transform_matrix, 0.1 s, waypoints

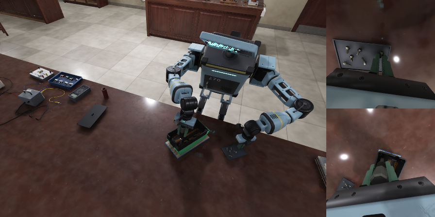R 692 -126 215, 21 -1 -98, -6 -100 0, 29. L 499 246 22, 0 0 -100, -55 84 0, 9. Base. Camera 1265 -17 1009, -65 -26 -72, -39 92 1
right matrix: 0.977 -0.059 0.206 0.692 -0.058 -0.998 -0.008 -0.126 0.206 -0.004 -0.979 0.215; gripper: 0.029
left matrix: -0.836 -0.549 0.002 0.499 -0.549 0.836 0.000 0.246 -0.002 -0.001 -1.000 0.022; gripper: 0.009
base: 0.000 0.000 0.000

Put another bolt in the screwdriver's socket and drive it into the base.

right matrix: 0.976 -0.059 0.210 0.693 -0.057 -0.998 -0.014 -0.127 0.210 0.002 -0.978 0.208; gripper: 0.019
left matrix: -0.836 -0.549 0.002 0.497 -0.549 0.836 0.000 0.245 -0.002 -0.001 -1.000 0.018
